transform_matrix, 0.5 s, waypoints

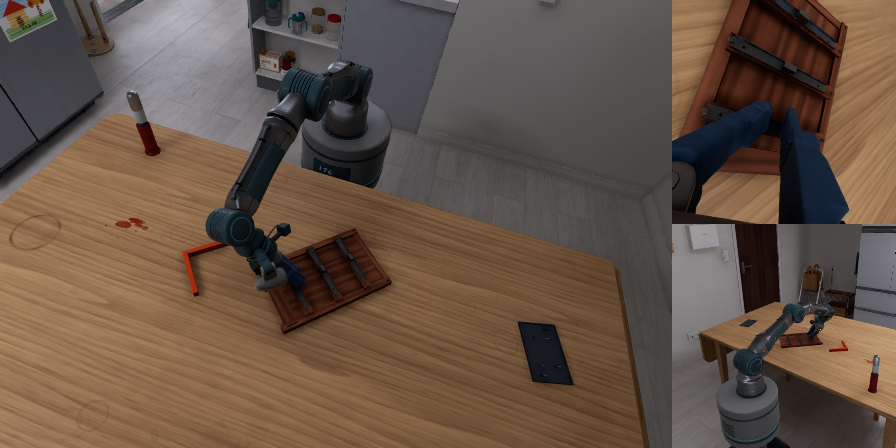R 723 94 45, -19 54 -82, 64 70 31, 17. Base. Camera 1165 266 887, -60 -13 -79, -32 94 9
matrix: -0.746 0.640 -0.186 0.723 0.468 0.701 0.538 0.094 0.475 0.314 -0.822 0.045; gripper: 0.017
base: 0.000 0.000 0.000

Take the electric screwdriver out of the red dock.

matrix: -0.746 0.640 -0.185 0.723 0.468 0.701 0.538 0.094 0.474 0.315 -0.822 0.055; gripper: 0.018
